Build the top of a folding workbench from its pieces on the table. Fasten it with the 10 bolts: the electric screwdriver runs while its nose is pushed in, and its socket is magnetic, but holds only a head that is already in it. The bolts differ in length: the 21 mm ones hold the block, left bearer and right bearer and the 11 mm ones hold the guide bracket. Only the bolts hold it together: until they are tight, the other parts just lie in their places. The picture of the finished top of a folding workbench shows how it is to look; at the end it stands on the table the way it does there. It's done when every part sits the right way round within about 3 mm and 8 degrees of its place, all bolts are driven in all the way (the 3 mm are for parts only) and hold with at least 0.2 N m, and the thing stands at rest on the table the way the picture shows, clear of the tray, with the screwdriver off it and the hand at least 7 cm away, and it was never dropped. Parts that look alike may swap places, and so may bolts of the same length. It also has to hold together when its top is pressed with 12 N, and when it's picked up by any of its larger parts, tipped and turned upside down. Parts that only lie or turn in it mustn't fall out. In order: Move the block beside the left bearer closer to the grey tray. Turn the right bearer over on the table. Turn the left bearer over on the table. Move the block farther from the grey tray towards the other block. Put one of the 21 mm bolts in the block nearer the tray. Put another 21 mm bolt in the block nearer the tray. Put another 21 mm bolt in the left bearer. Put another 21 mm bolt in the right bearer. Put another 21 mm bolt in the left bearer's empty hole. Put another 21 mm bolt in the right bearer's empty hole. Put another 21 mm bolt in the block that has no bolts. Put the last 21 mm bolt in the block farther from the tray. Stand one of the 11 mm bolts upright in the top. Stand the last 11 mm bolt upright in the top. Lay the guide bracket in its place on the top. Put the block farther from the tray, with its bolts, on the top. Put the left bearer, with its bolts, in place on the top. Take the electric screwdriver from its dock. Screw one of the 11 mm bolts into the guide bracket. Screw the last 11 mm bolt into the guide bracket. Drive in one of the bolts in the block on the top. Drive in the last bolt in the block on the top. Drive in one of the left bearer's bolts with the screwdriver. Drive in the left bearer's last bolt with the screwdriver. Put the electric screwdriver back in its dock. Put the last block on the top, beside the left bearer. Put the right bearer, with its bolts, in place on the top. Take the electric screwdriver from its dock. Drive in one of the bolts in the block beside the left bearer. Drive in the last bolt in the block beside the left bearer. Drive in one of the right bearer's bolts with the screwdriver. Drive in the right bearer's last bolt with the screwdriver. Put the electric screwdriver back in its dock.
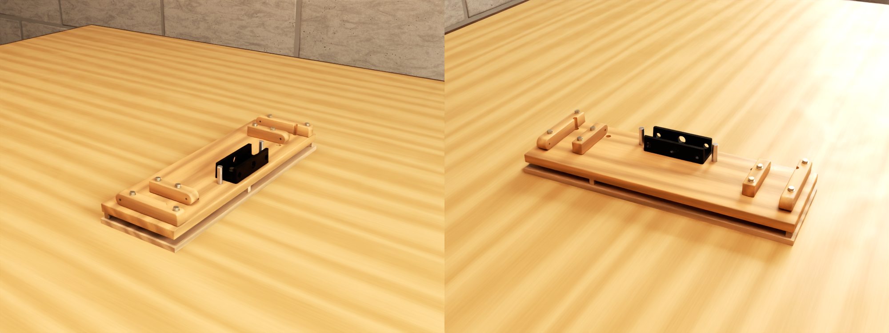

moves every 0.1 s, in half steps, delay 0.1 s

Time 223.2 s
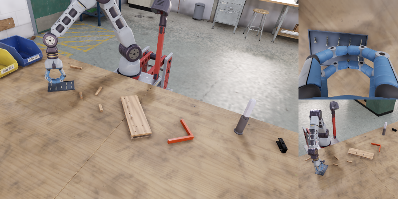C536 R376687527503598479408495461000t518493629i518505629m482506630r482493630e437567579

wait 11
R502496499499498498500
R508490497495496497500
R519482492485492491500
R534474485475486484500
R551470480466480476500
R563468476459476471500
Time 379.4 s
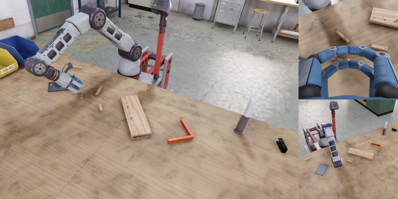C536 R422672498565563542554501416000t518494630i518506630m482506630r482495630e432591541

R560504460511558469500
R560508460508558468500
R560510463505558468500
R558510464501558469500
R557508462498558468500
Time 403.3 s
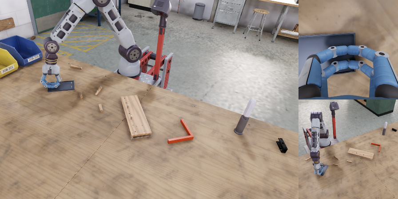C536 R368694525489598483405485474000t518493630i518505630m482507630r482493630e435571575

Ri500493496
hold
R501500502
R507498502500500497500
R511496504498500491500
R514496504496498485500
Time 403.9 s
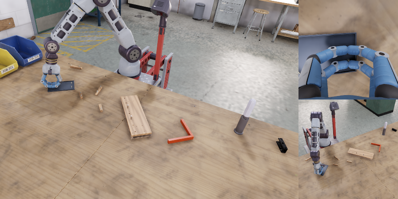C536 R369693525490598483404486474000t518493630i518505630m482507630r482493630e435571576

R514498504497498480500
R511498504498500481500
R507498502499500486500
R504498502498500491500
hold
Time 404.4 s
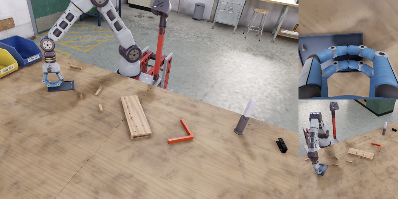C536 R372693526505598481404499473000t518493630i518505630m482506630r482494630e433572576

hold
Rt500503498i500495497m500495497r500505497
Rt500502499i500496498r500504498
hold
R500502500
R500506500
R500508500
R500506500e501508502
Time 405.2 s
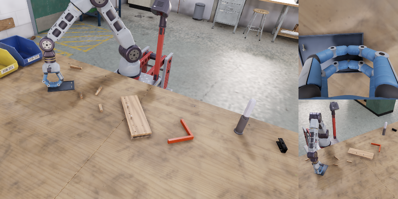C536 R372693526505598480404500474000t518493630i518505630m482506630r482494630e432572576

hold
hold
hold
Rt500503498r500505497
hold
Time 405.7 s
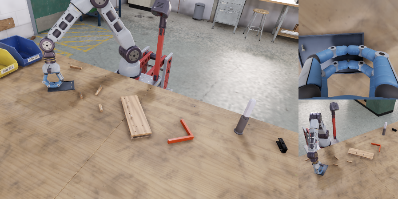C536 R372694526505598480404500474000t518493630i518505630m482506630r482493630e432573577

hold
hold
R500498500
R501492502
R501480502i500495497
R501474502i500496498m500496498r500504498
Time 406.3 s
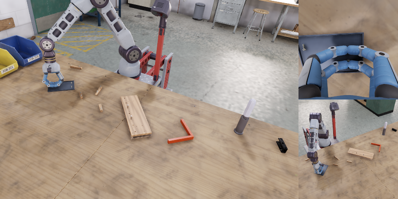C536 R373692526505598480404500474000t518493630i518505630m482506630r482494630e433573577

R501474502
R503482500
R502490499i500496497
hold
hold
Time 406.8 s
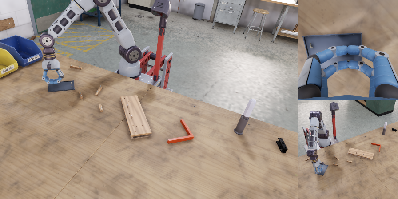C536 R373688526505598480404500474000t518493630i518505630m482506630r482494630e435571578

Rr500504498
hold
hold
hold
hold
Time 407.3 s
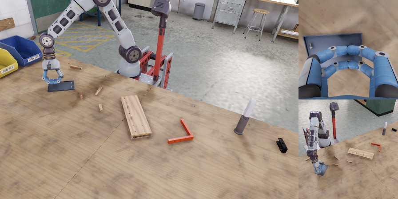C536 R373688526505598480404500474000t518493630i518505630m482506630r482494630e435571578

hold
hold
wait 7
Ri500495498m500496498r500504498
hold
hold
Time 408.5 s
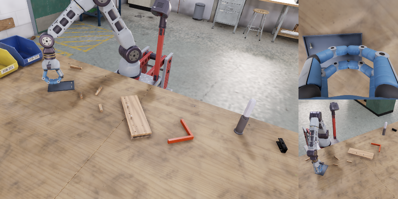C536 R373688526505598480404500474000t518493630i518505630m482506630r482494630e435571578

hold
Ri500495497
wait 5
R502496499
R505492496499498498500
R514486492493494498500
R529480485486490496500
